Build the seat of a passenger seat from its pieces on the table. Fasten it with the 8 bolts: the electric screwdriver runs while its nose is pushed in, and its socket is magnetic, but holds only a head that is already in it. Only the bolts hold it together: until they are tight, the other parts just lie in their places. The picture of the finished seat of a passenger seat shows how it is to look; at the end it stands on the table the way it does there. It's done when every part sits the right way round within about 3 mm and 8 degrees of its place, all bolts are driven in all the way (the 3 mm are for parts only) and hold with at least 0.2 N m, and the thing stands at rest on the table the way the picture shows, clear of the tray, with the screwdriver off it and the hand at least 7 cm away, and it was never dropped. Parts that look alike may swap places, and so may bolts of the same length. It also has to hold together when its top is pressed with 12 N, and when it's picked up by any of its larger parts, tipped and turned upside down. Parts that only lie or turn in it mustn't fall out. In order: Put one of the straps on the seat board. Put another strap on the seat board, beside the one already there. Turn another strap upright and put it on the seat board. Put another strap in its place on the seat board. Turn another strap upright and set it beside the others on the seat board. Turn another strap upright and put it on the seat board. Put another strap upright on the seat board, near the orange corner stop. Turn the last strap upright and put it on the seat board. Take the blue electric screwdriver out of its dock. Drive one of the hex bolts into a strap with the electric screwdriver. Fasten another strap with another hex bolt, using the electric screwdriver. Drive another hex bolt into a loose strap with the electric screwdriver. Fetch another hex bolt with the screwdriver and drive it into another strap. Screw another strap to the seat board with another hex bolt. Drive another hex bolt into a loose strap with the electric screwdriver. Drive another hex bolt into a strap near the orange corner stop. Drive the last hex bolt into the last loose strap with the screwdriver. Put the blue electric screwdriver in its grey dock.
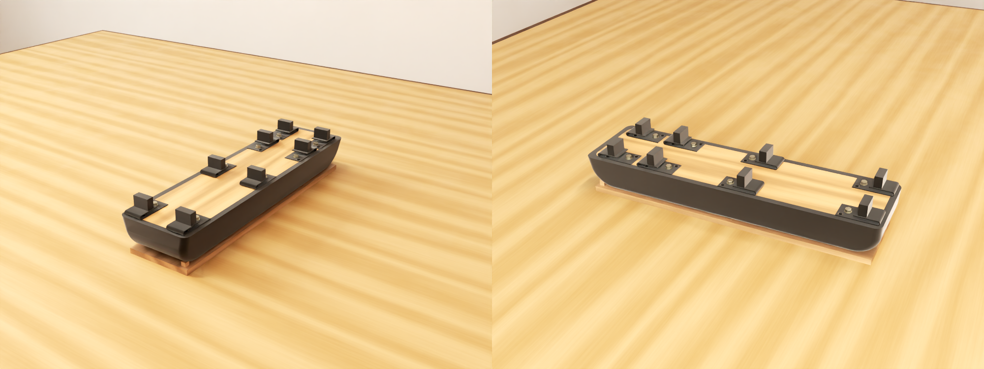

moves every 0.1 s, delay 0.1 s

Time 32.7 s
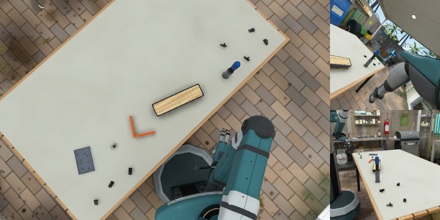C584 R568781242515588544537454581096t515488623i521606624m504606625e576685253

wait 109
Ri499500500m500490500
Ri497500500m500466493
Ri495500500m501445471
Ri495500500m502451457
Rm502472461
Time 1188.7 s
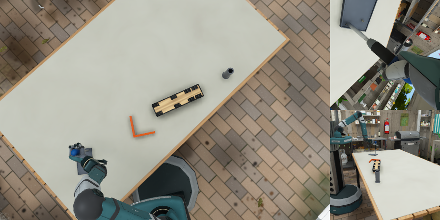C584 R384803242471527592409523465000t536563603i520535571m505536569e440692194

R500498502
R500495501
R498493499501499498500
R495492495500497495500
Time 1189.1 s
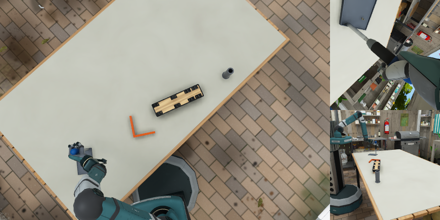C584 R383802243472526592409524465000t536563603i520535571m505536569e441692194

R491494490500495491500
R486497487501493487500
R484500485501491484500
R484501483500490484500i501510487
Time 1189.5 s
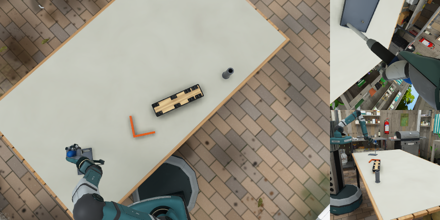C584 R379800240468528591416536460000t536563603i520535571m505536569e442687190

R485502482500490484500
R484503483500490484500
R483506483500489484500
R483510483500489484500
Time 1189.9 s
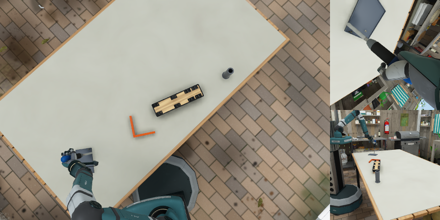C584 R373802233463534586433555449000t536563602i519535571m505536569e442685185

R483512483500489485500
R483512483500489485500
R483511482500488485500
R482511481500488485500
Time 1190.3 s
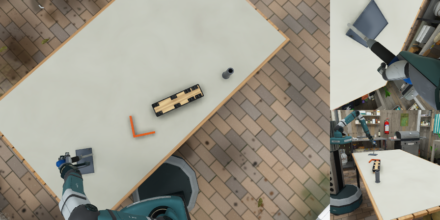C584 R365807227457542580456568441000t536563602i519535571m505536569e438687182

R482511482499488486500
R484513483499488485500
R484516484500487486500
R483519484500487486500
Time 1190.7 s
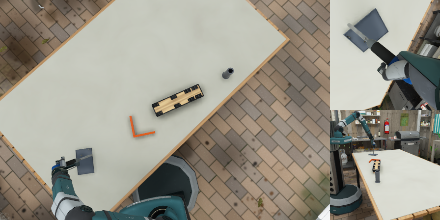C584 R358813219454551572483575436000t536563602i519535571m505536569e433692180

R483522484499487486500i502510487
R483523484499487486500
R483523484498487487500
R484522485498488487500
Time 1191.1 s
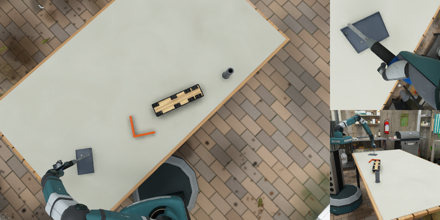C584 R351823213451561562511575435000t536563603i520535571m505536569e426703178

R488517488498490490500
R492511493499493493500
R496505496
hold
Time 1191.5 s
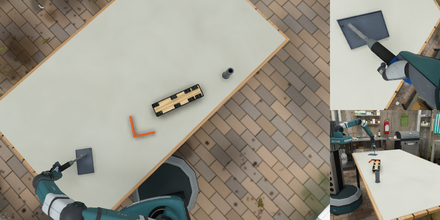C584 R345831208453569554532571437000t536563603i520535571m505536569e421714177

hold
hold
hold
hold
Rm501509486
hold
hold
Ri501510487
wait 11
Rm500509485
hold
hold
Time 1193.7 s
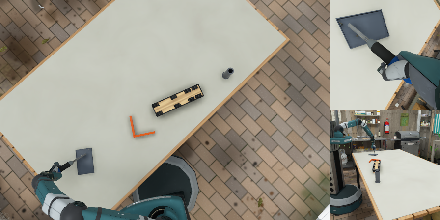C584 R345831207453569554532571437000t536563602i519535571m505536569e421715177

hold
hold
hold
Ri502510487
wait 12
R501499501500500499500
R501500506500500498500
R501501511500500497500
R501504512
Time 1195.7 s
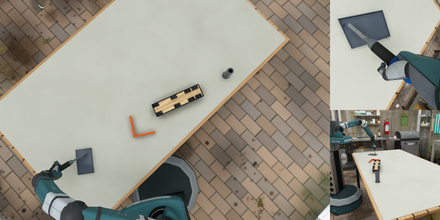C584 R345832209453570554533570437000t536563603i520535571m505536569e421716177

R501506511500501498500
R502506507
R503504503
R504502502i501510487
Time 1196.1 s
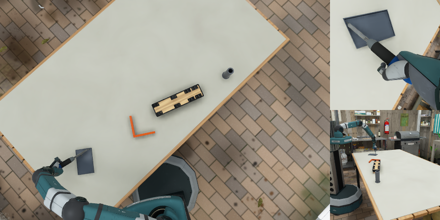C584 R345834213455571554534570437000t536563603i520535571m505536569e420720180

R504501503500501499500
R503502504499501497500
R502504503499501496500
R500505502498501495500
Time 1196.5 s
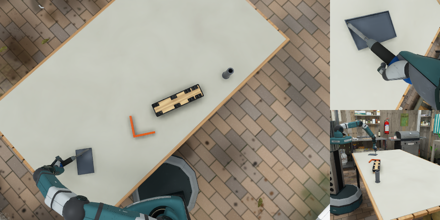C584 R347836214457573554535568436000t536563602i519535571m505536569e420721180

R499505502498501494500
R499506503498501494500
R500505503498500494500m501509486
R500503502499500496500
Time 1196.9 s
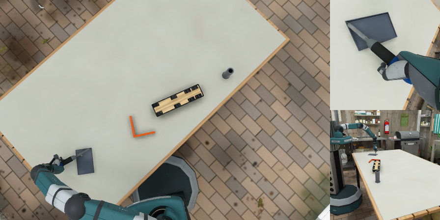C584 R346839215464577552539564434000t536563603i519535571m505536569e419728181

R501502502499500498500
R503502503
R504502504500500499500
R505503504
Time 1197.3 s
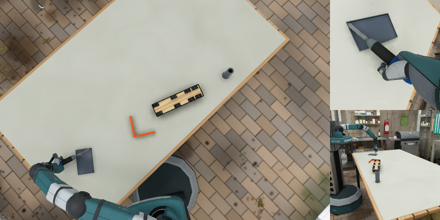C584 R347840216467579552541562433000t536563603i519535571m506536569e419732182

R506503504
R506503504
Ri502510487
R504502503
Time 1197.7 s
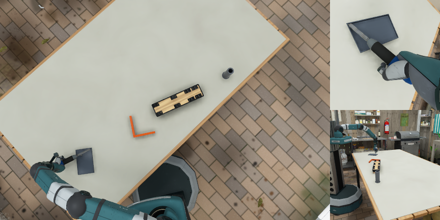C584 R348841217468579552540561432000t536563602i519535571m506536569e419732182

hold
hold
hold
Rm500509485
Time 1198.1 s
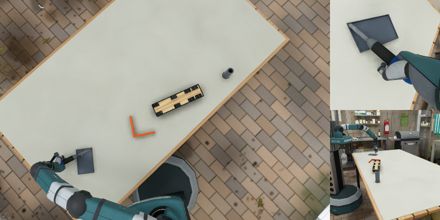C584 R348841217468579552540561432000t536563603i520535571m506536569e419732183

hold
R500500500
R498498498
R497497497
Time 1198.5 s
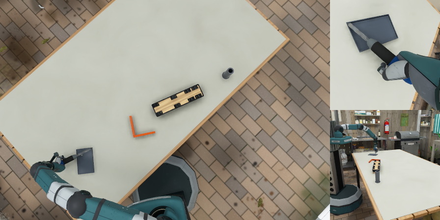C584 R348841217468579552541561432000t536563603i520535571m505536569e419732183

R497496497
R497496497
R498496496500499501500
R497492495501499502500
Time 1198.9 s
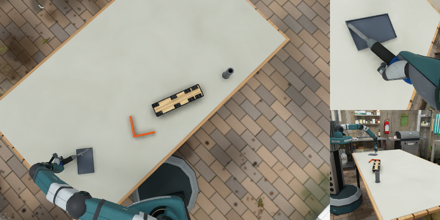C584 R347840216467579552541562433000t536563603i520535571m505536569e419732182

R495487493501500503500
R494483491501502505500
R493482491502503506500m501509485
R494485492501502506500
